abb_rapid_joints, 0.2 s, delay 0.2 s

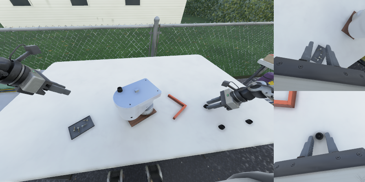R joints 59 85 -87 77 -52 53 -81, 402 -492 28, 29 40 -87, 81 -59 0, 34. L joints 81 79 -71 123 -87 69 3, 422 257 223, 37 -33 -87, -67 -74 -1, 34. Torso joints 369. Base. Head -7 45. Camera 121 -10 485, 70 -8 -71, -12 -99 0
T_ROB_R: MoveAbsJ [59.2,84.8,-86.7,77.0,-52.4,53.3,-81.2], vmax, fine, tool0;
T_ROB_R: g_MoveTo 33.6;
T_ROB_L: MoveAbsJ [80.8,78.7,-71.2,123.2,-87.5,69.3,2.5], vmax, fine, tool0;
T_ROB_L: g_MoveTo 34.3;
Set_torso [369.1];
Set_base [0.0,0.0,0.0];
Set_head [-6.7,45.1];

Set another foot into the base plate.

T_ROB_R: MoveAbsJ [58.4,83.5,-87.0,76.3,-52.2,52.0,-81.5], vmax, fine, tool0;
T_ROB_L: MoveAbsJ [80.7,78.8,-71.2,123.1,-87.4,69.1,2.4], vmax, fine, tool0;
Set_base [-0.1,0.0,0.0];
